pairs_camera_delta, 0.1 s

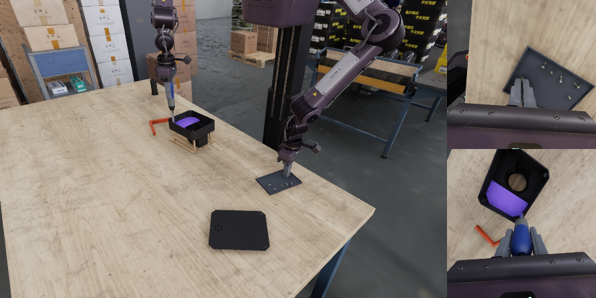R -224 -231 1057, -1 83 56, -10 56 -82, 30. L 247 92 984, -1 83 55, -63 43 -65, 2. Base. Camera 1394, 1 -83 -55

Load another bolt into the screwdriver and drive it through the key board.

R: position x=-1 y=+1 z=-1 rotation rx=+0.0 ry=-0.1 rz=+0.1 grip=-30 | L: position x=+0 y=+0 z=+0 grip=+3 | base forward=+0 left=+0 turn_left=+0.0
